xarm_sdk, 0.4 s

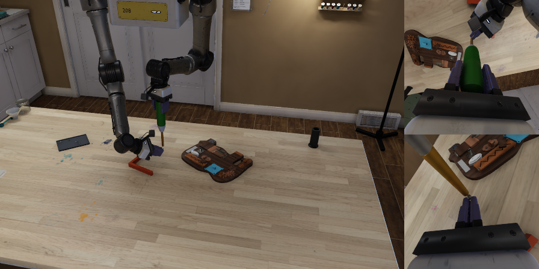R 210 69 814, -51 71 -49, 85 50 -15, 2. L 199 86 1036, 1 0 -100, -47 -88 0, 37. Base. Camera 1520 552 1780, -83 -18 -53, -21 98 0
right.set_servo_cartesian([209.7, 68.7, 813.9, -162.8, -58.9, 105.7])
right.set_gripper_position(14)
left.set_servo_cartesian([198.8, 86.4, 1036.2, -179.9, -0.4, -27.8])
left.set_gripper_position(333)
base.move(0.0, 0.0, 0.0)

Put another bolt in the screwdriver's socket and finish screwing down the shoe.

right.set_servo_cartesian([209.7, 68.7, 814.9, -162.8, -58.9, 105.8])
right.set_gripper_position(3)
left.set_servo_cartesian([198.7, 86.4, 1029.1, -179.9, -0.4, -27.8])
left.set_gripper_position(0)
